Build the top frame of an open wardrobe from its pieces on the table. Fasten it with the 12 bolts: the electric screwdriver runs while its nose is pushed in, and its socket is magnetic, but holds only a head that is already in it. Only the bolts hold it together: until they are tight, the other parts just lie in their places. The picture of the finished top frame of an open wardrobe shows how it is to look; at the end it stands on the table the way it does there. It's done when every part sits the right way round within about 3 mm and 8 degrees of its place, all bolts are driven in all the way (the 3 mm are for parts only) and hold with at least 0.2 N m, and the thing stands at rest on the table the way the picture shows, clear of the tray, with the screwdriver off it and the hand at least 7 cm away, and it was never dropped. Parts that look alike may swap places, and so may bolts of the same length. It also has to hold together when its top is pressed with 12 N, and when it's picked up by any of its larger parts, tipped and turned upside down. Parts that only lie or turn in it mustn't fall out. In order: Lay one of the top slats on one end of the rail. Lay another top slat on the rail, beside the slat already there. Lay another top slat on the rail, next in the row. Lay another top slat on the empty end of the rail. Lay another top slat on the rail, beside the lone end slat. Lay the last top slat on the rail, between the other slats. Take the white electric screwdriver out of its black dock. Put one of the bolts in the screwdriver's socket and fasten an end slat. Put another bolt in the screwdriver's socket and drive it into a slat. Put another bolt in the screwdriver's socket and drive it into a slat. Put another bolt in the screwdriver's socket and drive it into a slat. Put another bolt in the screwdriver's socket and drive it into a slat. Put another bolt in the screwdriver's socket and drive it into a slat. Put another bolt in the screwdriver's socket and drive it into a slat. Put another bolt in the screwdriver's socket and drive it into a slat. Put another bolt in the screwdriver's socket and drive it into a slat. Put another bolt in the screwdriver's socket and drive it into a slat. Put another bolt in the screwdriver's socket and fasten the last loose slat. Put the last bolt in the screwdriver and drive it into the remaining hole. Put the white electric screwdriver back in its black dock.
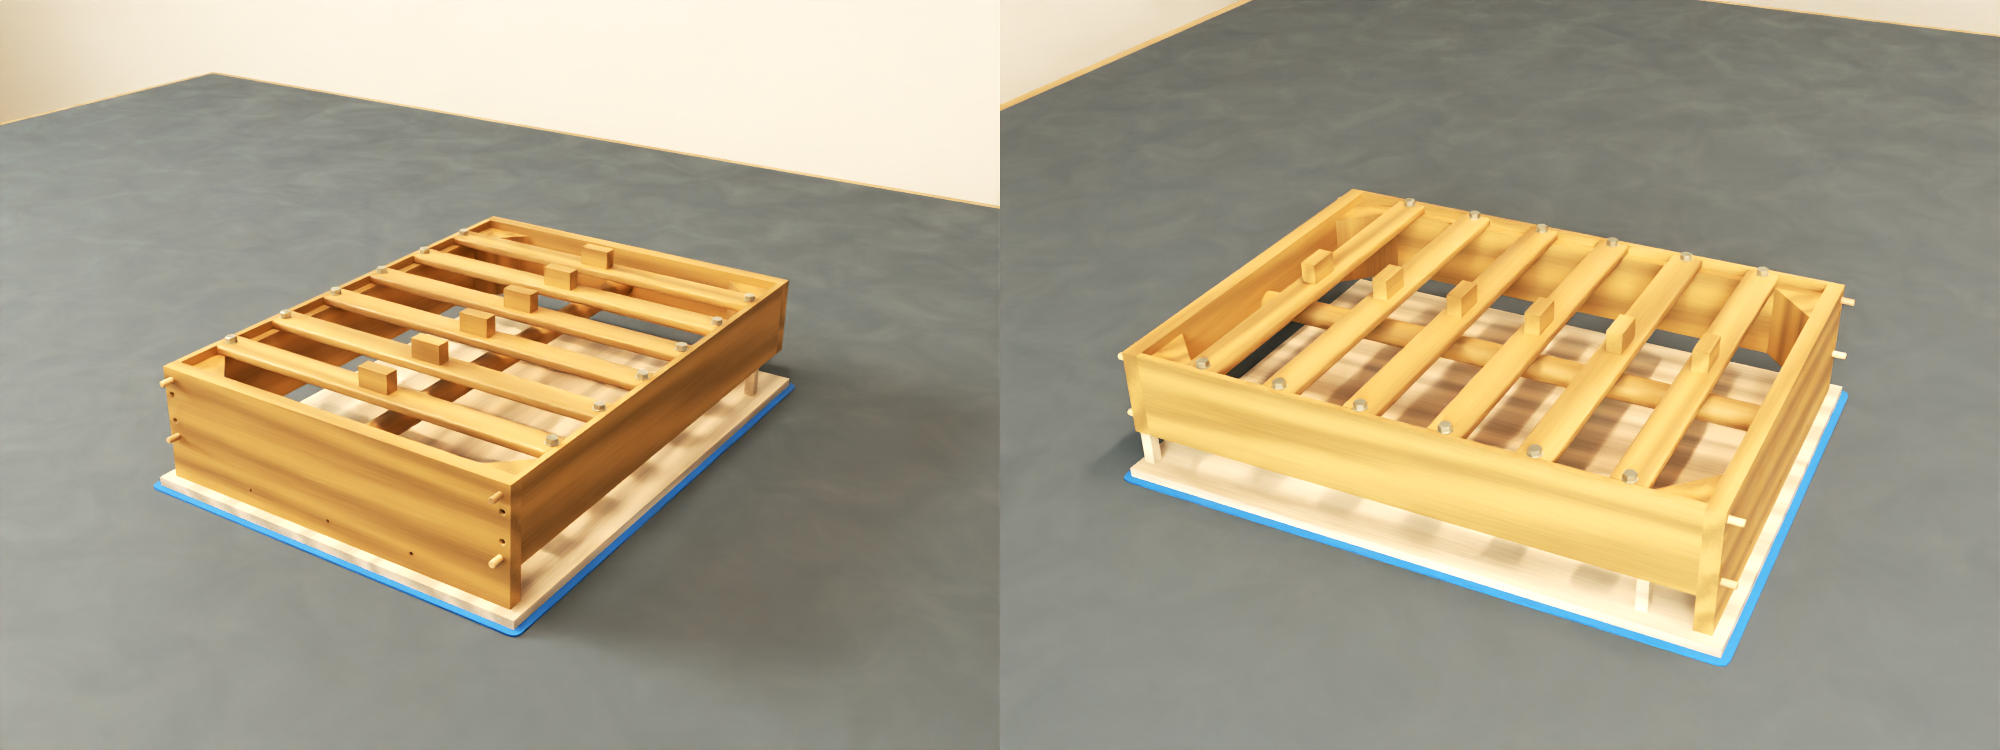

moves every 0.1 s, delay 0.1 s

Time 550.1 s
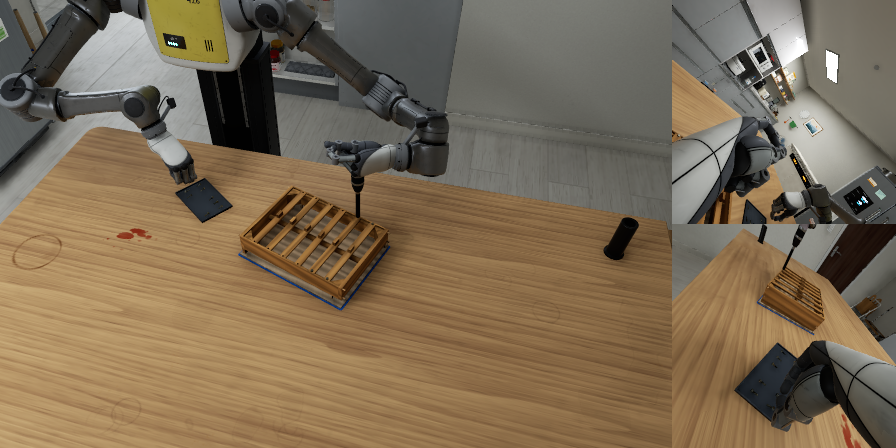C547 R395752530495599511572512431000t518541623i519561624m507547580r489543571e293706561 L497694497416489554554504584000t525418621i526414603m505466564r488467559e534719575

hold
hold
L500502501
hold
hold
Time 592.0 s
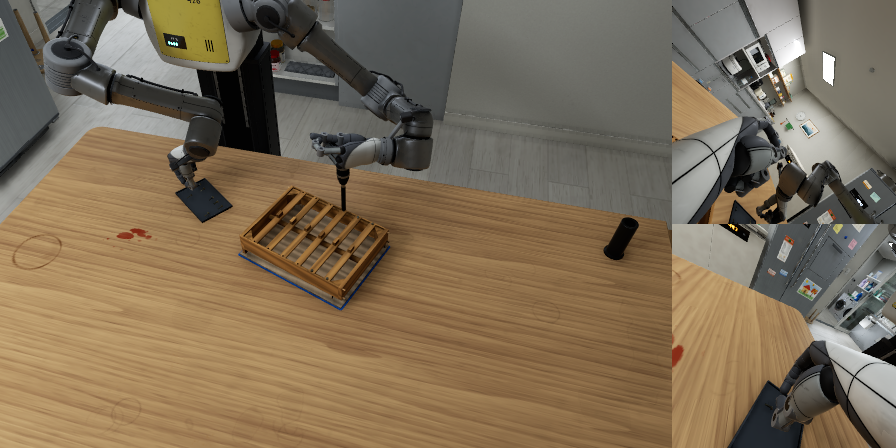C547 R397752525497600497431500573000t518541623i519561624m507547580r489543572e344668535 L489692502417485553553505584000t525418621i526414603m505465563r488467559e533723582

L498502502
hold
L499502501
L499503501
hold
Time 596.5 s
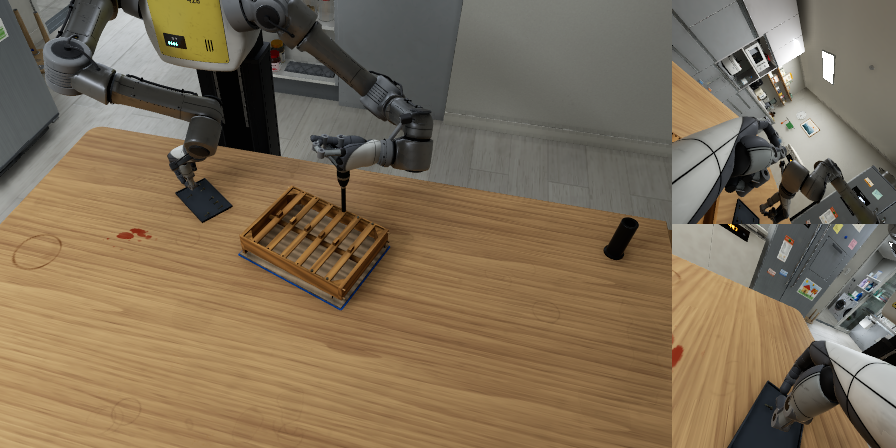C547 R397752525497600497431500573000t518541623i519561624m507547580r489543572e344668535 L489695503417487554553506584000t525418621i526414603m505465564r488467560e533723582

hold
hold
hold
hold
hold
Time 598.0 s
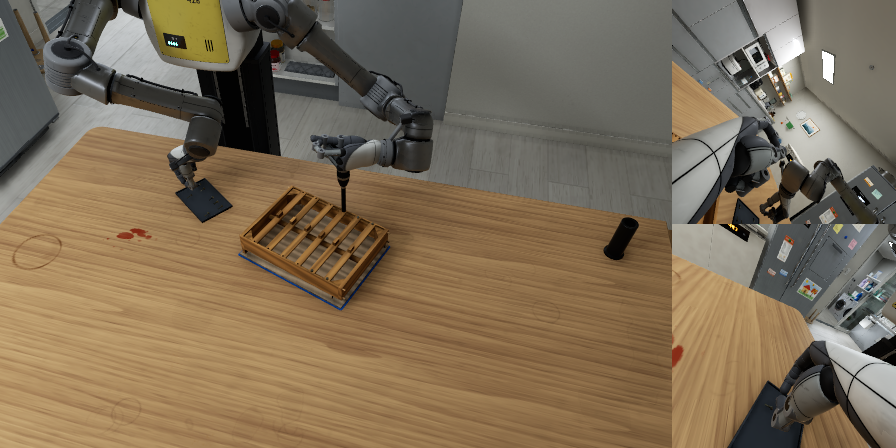C547 R397752525497600497431500573000t518541623i519561624m507547580r489543572e344668535 L489695503417487554553506584000t525418621i526414603m505465564r488467560e533723582

hold
hold
L500500500
L500498500
L500497500
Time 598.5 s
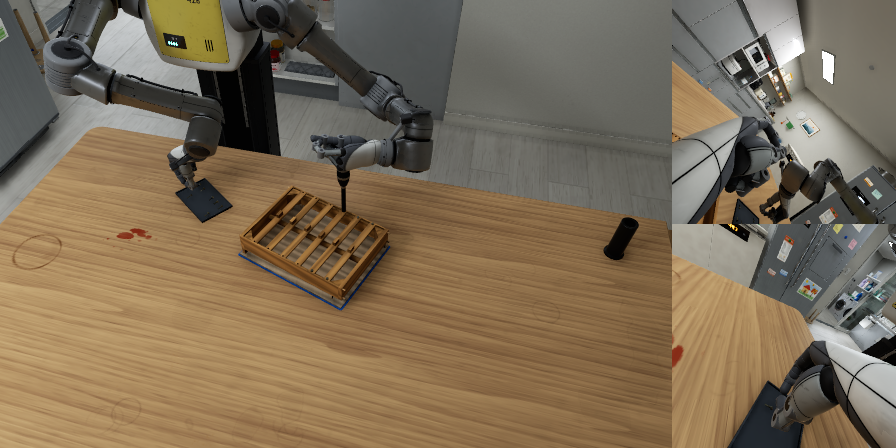C547 R397752525497600497431500573000t518541623i519561624m507547580r489543572e344668535 L489694503417487554553506584000t525418621i526414603m505465564r488467560e533723582

L500497500
L500496500
L500496501
L500495501r500498496
L499495502
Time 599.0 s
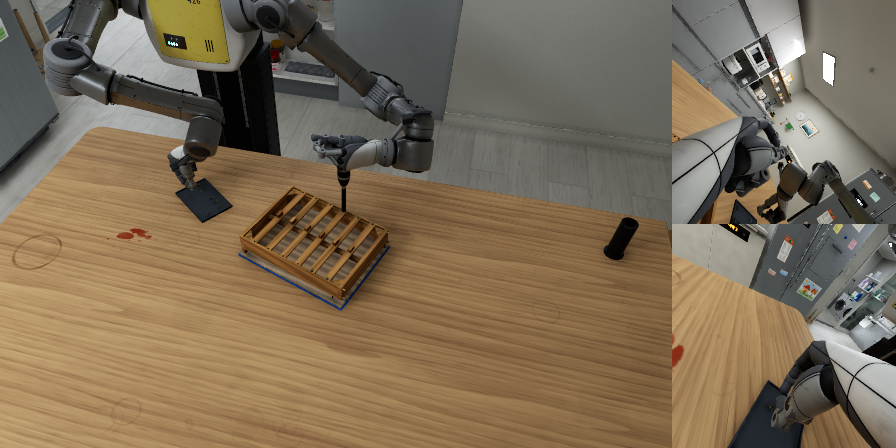C547 R397752525497600497431500573000t518541623i519561624m507547580r489543572e344668535 L490693502417485553553505584000t525418621i526414603m505465564r488467559e533723582

L499494502
L499494502
hold
hold
hold
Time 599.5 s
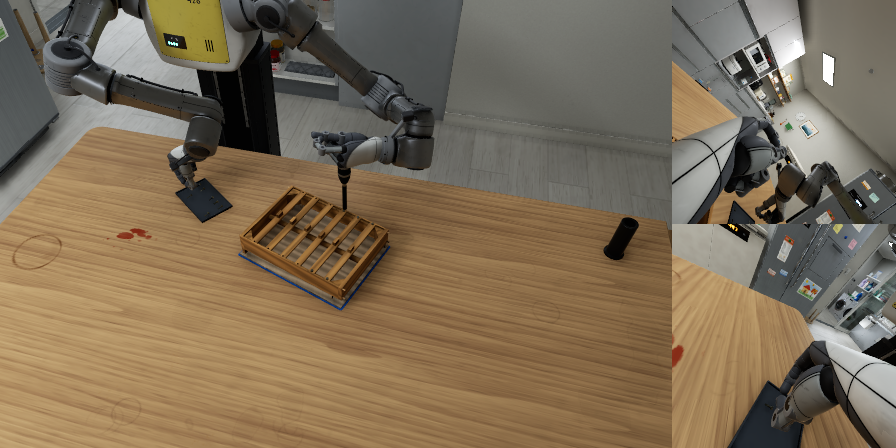C547 R397752525497600497431500573000t518541623i519561624m507547580r489543572e344668535 L490692502417485553553505585000t525418621i526414603m505465564r488467559e533722582

L499498502
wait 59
R498503502
R497510501499501500500
R497516501
R497519501500502500500
R497517502
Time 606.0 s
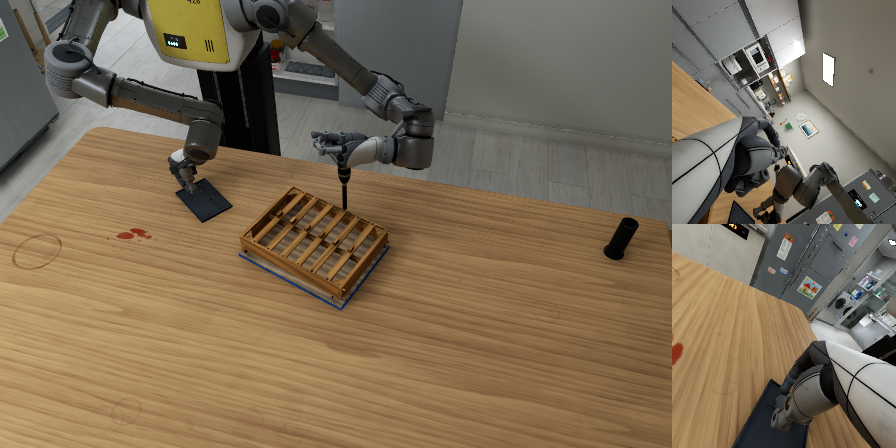C547 R397756525497600497432500573000t518541623i519561624m507547580r489543572e344670535 L490692502417485553553505585000t525418621i526414603m505465564r488467559e533722582

R498513501
R499509501
R499508501
R499506501
hold
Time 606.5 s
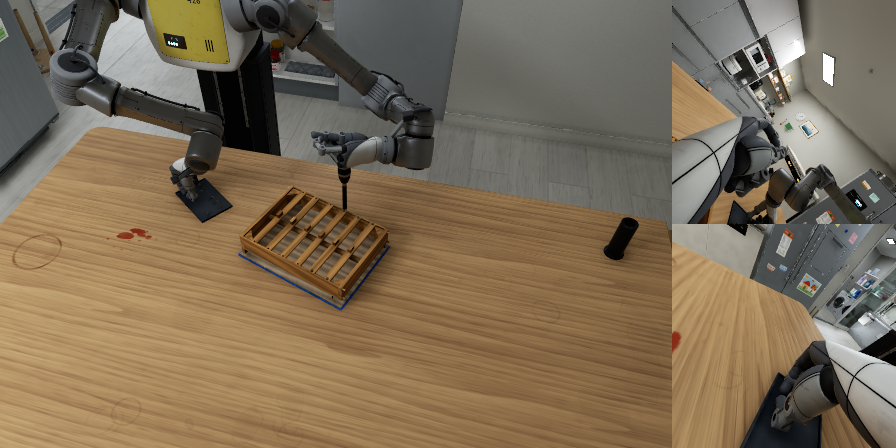C547 R396763525497600497433500574000t518541623i519561624m507547580r489543572e345675535 L490692502417485553553505585000t525418621i526414603m505465564r488467559e533722582

hold
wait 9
Rt500504500i500497501
Rt501505500i501495500
hold
Rt500504499i500497499r500500499
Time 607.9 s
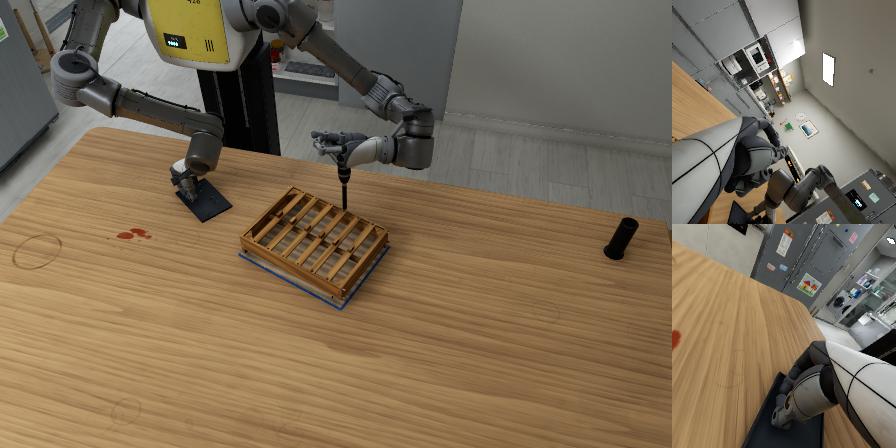C547 R396764525497600497433500574000t518544623i519558624m507547580r489543572e345676535 L490692502417485553553505585000t525418621i526414603m505465564r488467559e533722582

Rt501506498i501495498m500500497r500500497
hold
Rm500500496r500500497
Rm500500497r500500497e496515502
Rt500506497i500495497m500500497r500500497
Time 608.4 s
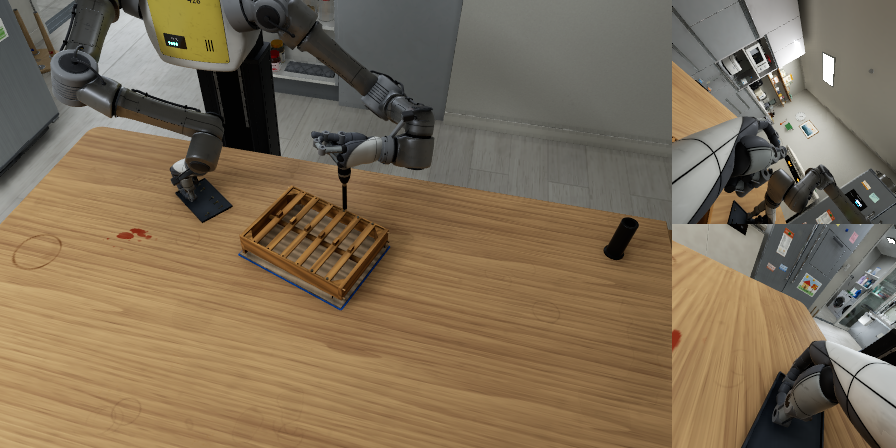C547 R396764525497600497433500574000t519545623i520556624m507547577r489543568e345676535 L490692502417485553553505585000t525418621i526414603m505465564r488467559e533722582

Rm500500497r500500497
Rt501506497m500500497r500501497
Rt501506497m500500497r500501497
Rm500500497r500501497
Rt501507498m500500497
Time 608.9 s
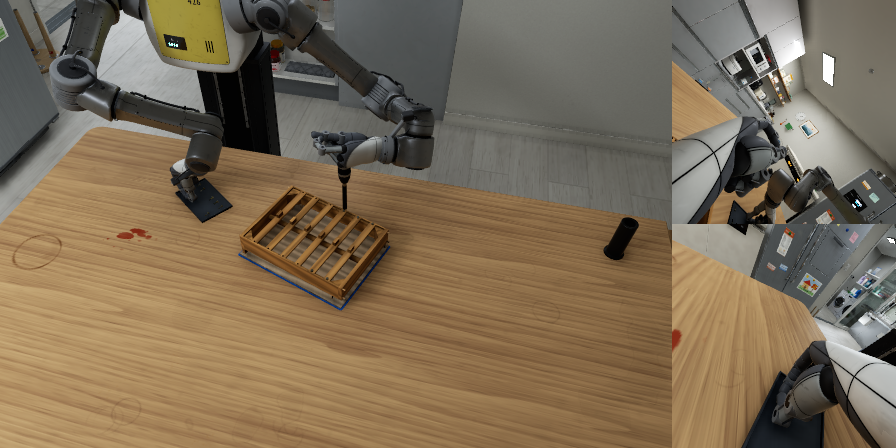C547 R396764525497600497433500574000t519545622i520556623m507547572r489544563e343679536 L490692502417485553553505585000t525418621i526414603m505465564r488467559e533723582

Rt501507498m500501497r500501498
Rt501507498r500502499
Rt500506497
Rt500506497
Rt500506497
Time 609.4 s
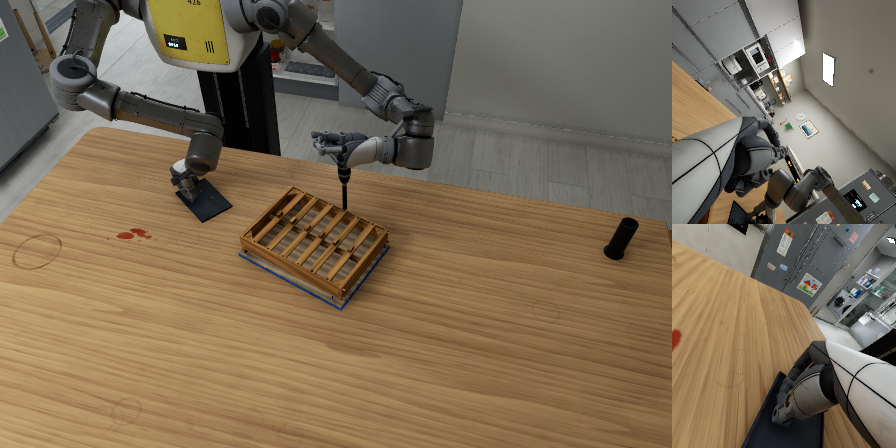C547 R396764525497600497433500574000t519545623i520557623m507548568r489546561e343679536 L490692502417485553553505585000t525418621i526414603m505465564r488467559e533723582

Rt500506498
Rt500506498
Rt500506498
Rt500506498
Rt500506498
Rt500506498
Rt500506497
Rt500506497
Rt500506498
Rt500506498
